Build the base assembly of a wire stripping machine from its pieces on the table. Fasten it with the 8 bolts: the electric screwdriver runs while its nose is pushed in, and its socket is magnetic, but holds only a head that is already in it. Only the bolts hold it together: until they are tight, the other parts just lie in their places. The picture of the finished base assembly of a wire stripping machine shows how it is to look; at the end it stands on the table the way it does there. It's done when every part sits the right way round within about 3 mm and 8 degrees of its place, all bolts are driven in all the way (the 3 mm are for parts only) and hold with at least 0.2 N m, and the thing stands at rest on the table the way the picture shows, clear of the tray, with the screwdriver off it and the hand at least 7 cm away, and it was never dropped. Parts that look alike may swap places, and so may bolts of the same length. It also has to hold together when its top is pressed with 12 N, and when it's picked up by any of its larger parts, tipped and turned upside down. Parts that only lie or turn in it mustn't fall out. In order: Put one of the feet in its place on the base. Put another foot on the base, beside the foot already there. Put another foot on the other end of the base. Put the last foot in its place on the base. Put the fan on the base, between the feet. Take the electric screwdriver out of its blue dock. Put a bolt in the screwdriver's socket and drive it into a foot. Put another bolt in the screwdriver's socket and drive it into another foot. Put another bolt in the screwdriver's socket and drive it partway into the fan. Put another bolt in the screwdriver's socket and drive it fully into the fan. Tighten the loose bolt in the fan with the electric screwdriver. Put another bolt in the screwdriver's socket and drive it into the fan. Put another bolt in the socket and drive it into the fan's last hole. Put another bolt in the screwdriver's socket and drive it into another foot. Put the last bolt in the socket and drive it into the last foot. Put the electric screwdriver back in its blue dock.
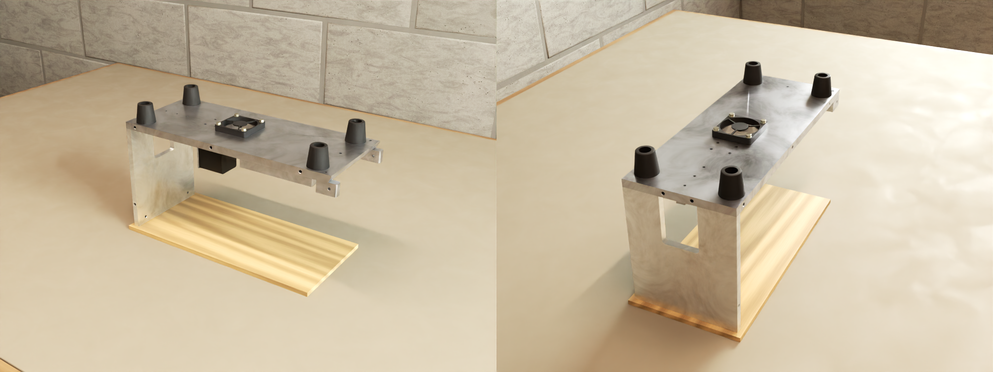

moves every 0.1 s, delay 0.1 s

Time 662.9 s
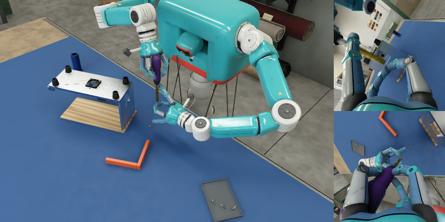C542 R491662482521591464530529591024t500478621i516500618m500515618r480500620e440638555 L492695480424500565564522574000t500503611i581500620m500496610r419500620e603680447

Ri478489486m498487493r530490479
Ri478489486m498487493r530490479 Lm500509493
R501497501i478489486m498487493r530490479 Lt500494495
Ri478489486m498487493r530490479
Ri478489486m498487493r530490479
Ri478489486m498487493r530490479
Ri478489486m498487493r530490479
Ri478489486m498487493r530490479
Ri478489486m498487493r530490479
Ri478489486m498487493r530490479
Ri478489486m498487493r530490479
Rt500526483i478489486m498487493r530490479
Ri478489486m498487493r530490479
Ri478489486m498487493r530490479
Ri478489486m498487493r530490479
Ri478489486m498487493r530490479
Ri478489486m498487493r530490479
Ri478489486m498487493r530490479
Ri478489486m498487493r530490479
Ri478489485m498487493r530490479
Ri478489485m498487493r530490479
Ri478489486m498487493r530490479
Ri478489486m498487493r530490479
Ri478489485m498487493r530490479
Ri478489485m498487493r530490479
Ri478489485m498487493r530490479
Ri478489486m498487493r530490479
Ri478489486m498487493r530490479
Ri478489485m498487493r530490479
Ri478489485m498487493r530490479
Ri478489485m498487493r530490479
Ri478489485m498487493r530490479
Ri478489485m498487493r530490479
Ri478489485m498487493r530490479
Ri478489485m498487493r530490479
Ri478489485m498487493r530490479
Ri478489485m498487493r530490479
Ri478489485m498487493r530490479
Ri478489485m498487493r530490479
Ri478489485m498487493r530490479
Ri478489485m498487493r530490479
Ri478489485m498487493r530490479
Ri478489485m498487493r530490479
Ri478489485m498487493r530490479
Ri478489485m498487493r530490479
Ri478489485m498487493r530490479
Ri478489485m498487493r530490479
Ri478489485m498487493r530490479
Ri478489485m498487493r530490479
Ri478489485m498487493r530490479
Ri478489485m498487493r530490479
Ri478489485m498487493r530490479
Ri478489485m498487493r530490479
Ri478489485m498487493r530490479
Ri478489485m498487493r530490479
Ri478489485m498487493r530490479
Ri478489485m498487493r530490479
Ri478489485m498487493r530490479
Ri478489485m498487493r530490479
Ri478489485m498487493r530490479
Ri478489485m498487493r530490479
Ri478489485m498487493r530490479
Ri478489485m498487493r530490479
Ri478489485m498487493r530490479
Ri478489485m498487493r530490479
Ri478489485m498487493r530490479
Ri478489485m498487493r530490479
Ri478489485m498487493r530490479
Ri478489485m498487493r530490479
Ri478489485m498487493r530490479
Ri478489485m498487493r530490479
Ri478489485m498487493r530490479
Ri478489485m498487493r530490479
Ri478489485m498487493r530490479
Ri478489485m498487493r530490479
Ri478489485m498487493r530490479
Ri478489485m498487493r530490479
Ri478489485m498487493r530490479
Ri478489485m498487493r530490479
Ri478489485m498487493r530490479
Ri478489485m498487493r530490479
Ri478489485m498487493r530490479
Ri478489485m498487493r530490479
Ri478489485m498487493r530490479
Ri478489485m498487493r530490479
Ri478489485m498487493r530490479
Ri478489485m498487493r530490479
Ri478489485m498487493r530490479
Ri478489485m498487493r530490479
Ri478489485m498487493r530490479
Ri478489485m498487493r530490479
Ri478489485m498487493r530490479
Ri478489485m498487493r530490479
Ri478489485m498487493r530490479
Ri478489485m498487493r530490479
Ri478489485m498487493r530490479
Ri478489485m498487493r530490479
Ri478489485m498487493r530490479
Ri478489485m498487493r530490479
Ri478489485m498487493r530490479
Ri478489485m498487493r530490479
Ri478489485m498487493r530490479
Ri478489485m498487493r530490479
Ri478489485m498487493r530490479
Ri478489485m498487493r530490479
Ri478489485m498487493r530490479
Ri478489485m498487493r530490479
Ri478489485m498487493r530490479
Ri478489485m498487493r530490479
Ri478489485m498487493r530490479
Ri478489485m498487493r530490479
Ri478489485m498487493r530490479
Ri478489485m498487493r530490479
Ri478489485m498487493r530490479
Ri478489485m498487493r530490479
Ri478489485m498487493r530490479
Ri478489485m498487493r530490479
Ri478489485m498487493r530490479
Ri478489485m498487493r530490479
Ri478489485m498487493r530490479
Ri478489485m498487493r530490479
Ri478489485m498487493r530490479
Ri478489485m498487493r530490479
Ri478489485m498487493r530490479
Ri478489485m498487493r530490479
Ri478489485m498487493r530490479
Ri478489485m498487493r530490479
Ri478489485m498487493r530490479
Ri478489485m498487493r530490479
Ri478489485m498487493r530490479
Ri478489485m498487493r530490479
Ri478489485m498487493r530490479
Ri478489485m498487493r530490479
Ri478489485m498487493r530490479
Ri478489485m498487493r530490479
Ri478489485m498487493r530490479
Ri478489485m498487493r530490479
Ri478489485m498487493r530490479
R500496502i478489485m498487493r530490479
R499492503i477489485m498487493r530490479
